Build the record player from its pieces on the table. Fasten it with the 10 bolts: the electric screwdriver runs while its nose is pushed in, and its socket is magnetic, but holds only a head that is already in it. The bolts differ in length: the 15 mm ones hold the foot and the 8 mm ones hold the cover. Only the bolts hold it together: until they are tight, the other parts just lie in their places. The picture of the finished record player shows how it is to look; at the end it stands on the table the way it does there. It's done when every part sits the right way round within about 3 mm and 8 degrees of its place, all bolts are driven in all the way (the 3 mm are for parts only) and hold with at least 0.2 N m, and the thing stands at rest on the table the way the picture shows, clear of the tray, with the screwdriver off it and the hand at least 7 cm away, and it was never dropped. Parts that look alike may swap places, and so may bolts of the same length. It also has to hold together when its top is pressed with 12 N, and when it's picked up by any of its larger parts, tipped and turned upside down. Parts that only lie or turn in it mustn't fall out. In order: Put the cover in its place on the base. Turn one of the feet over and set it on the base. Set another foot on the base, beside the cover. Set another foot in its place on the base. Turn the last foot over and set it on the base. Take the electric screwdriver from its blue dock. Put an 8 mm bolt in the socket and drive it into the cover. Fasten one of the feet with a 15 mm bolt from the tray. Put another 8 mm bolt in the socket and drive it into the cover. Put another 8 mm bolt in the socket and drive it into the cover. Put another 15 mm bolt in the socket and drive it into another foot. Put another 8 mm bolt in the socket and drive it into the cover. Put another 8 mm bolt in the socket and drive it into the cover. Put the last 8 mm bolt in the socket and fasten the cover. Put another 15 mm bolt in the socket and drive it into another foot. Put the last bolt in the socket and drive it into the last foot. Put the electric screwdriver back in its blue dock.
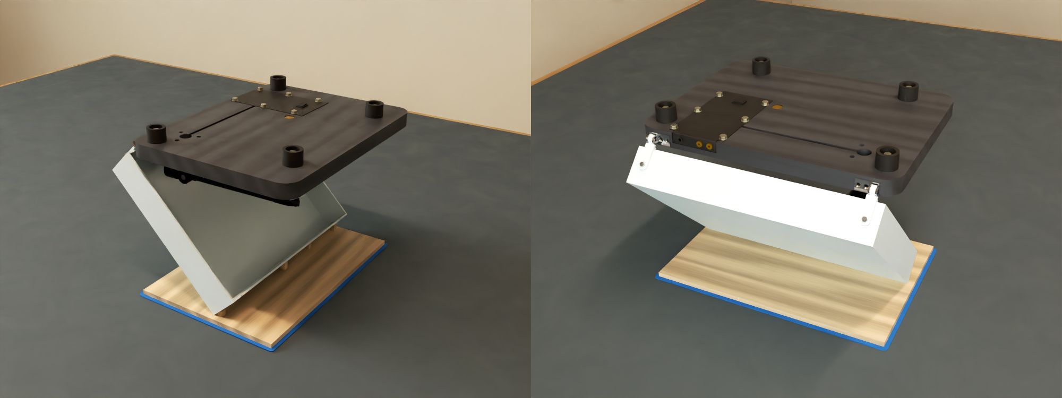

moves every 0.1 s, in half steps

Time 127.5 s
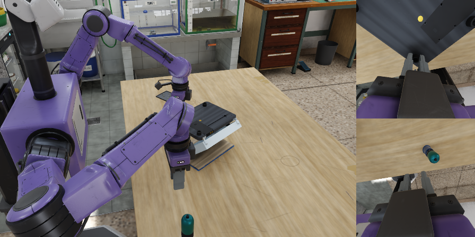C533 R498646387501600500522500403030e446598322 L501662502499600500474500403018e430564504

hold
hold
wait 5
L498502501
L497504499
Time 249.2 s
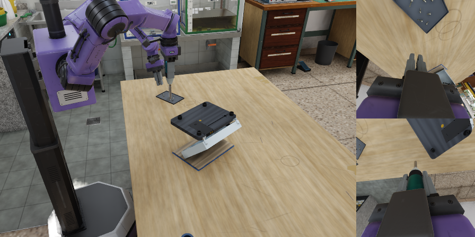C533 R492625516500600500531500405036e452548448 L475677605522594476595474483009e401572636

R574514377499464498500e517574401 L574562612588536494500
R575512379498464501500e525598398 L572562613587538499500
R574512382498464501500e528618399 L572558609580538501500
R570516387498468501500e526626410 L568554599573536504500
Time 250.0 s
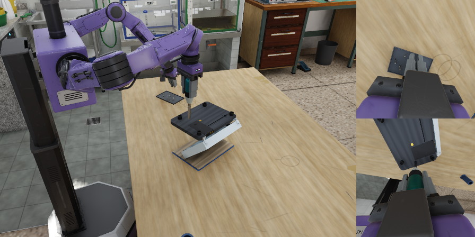C533 R511631487500600500558500418036e457576423 L492691630522592532583499445009e424579608

R508506490
L499502503
hold
hold
hold
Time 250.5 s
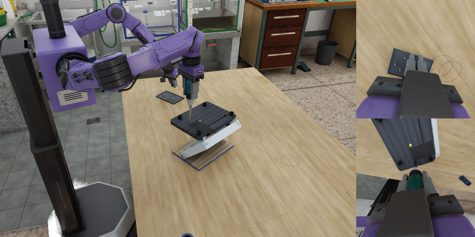C533 R512631486500600499559499419036e457577422 L493691631523592533583500444009e425580607

hold
hold
hold
hold
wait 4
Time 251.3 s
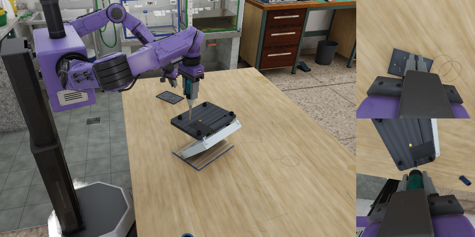C533 R512631486500600499559499419036e457577422 L493691631523592533583500444009e425580607

hold
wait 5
R499500498
R499504498
R499510498
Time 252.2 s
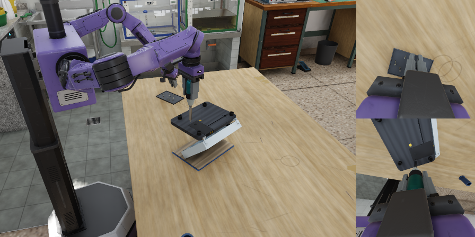C533 R512632486501600499559499419036e457577422 L493691631523592533583500444009e425580607

R497512499
R498514501
R498512501
R500512500
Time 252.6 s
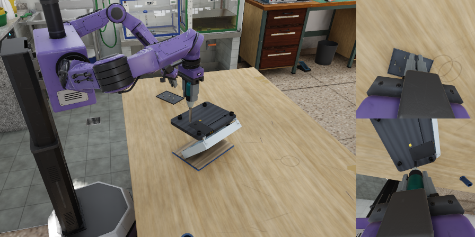C533 R511634486500600499559499419036e457578422 L493691631523592533583500444009e425580607

R500512500
R500512500
R500510500
R500508500
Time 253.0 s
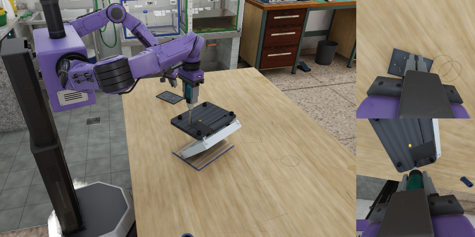C533 R512636486500600499559499419036e458579422 L493691631523592533583500444009e425580607

R500506500
R498504501
R498504501
R498504501
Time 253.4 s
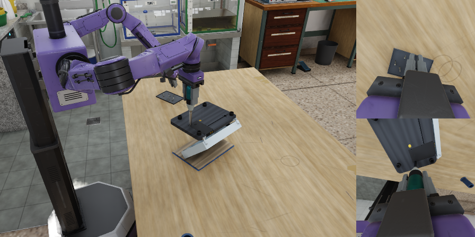C533 R512637486501600499559499419036e458579422 L493691631523592533583500444009e425580607

R498504501
hold
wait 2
R499500498
hold
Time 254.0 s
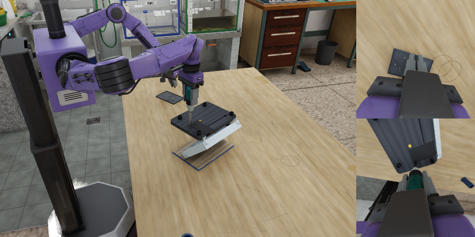C533 R512638486501600499559499419036e458579422 L493691631523592533583500444009e425580607

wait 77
R498498501
R498494501
R498492501
hold
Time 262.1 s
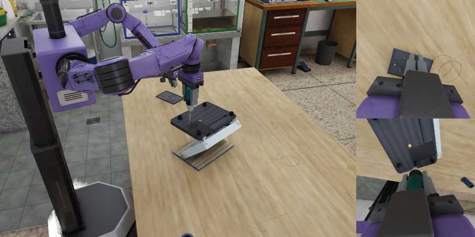C533 R511638486500600499559499419036e458579422 L493692631523592533583500444009e425580607

hold
hold
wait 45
R500498500
R500502500
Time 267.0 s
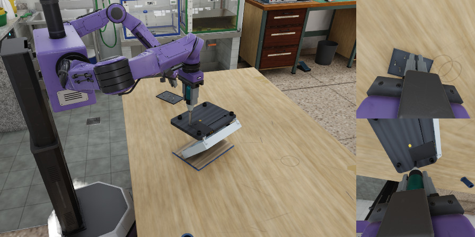C533 R511637486500600499559499419036e458579422 L493691631523592533583500444009e425580607

R500504500
R500506500
R500506500
R498498501
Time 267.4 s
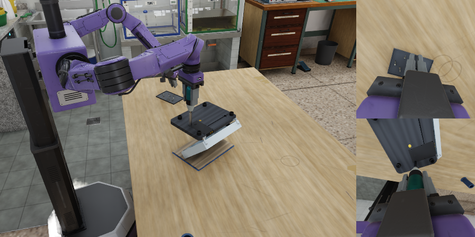C533 R512638486501600499559499419036e458579422 L493691631523592533583500444009e425580607

hold
hold
R500498500
hold
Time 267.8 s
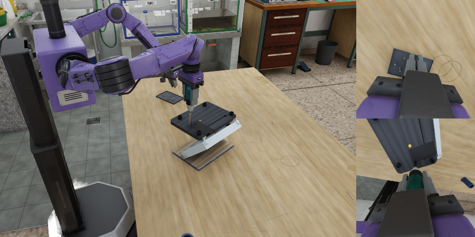C533 R512638486500600499559499419036e458579422 L493691631523592533583500444009e425580607

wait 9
R500498500
R502498499
R502500499
R500500500
R498502501
hold
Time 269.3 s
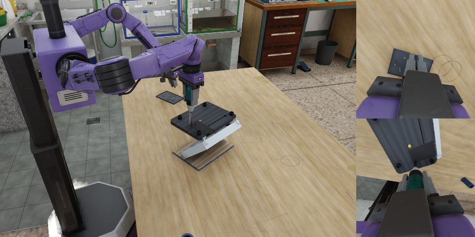C533 R512638486500600499559499419036e458579422 L493691631523592533583500444009e425580607

R497502499
hold
R498500497
R501500497
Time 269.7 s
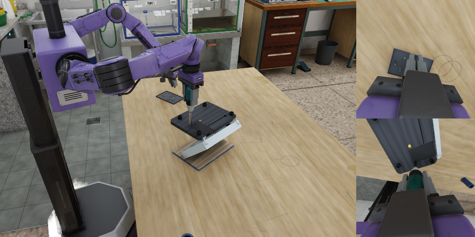C533 R512638486501600499559499419036e458580422 L493691631523592533583500444009e425580607

R503500498
R503500501
R502500503
R501500504
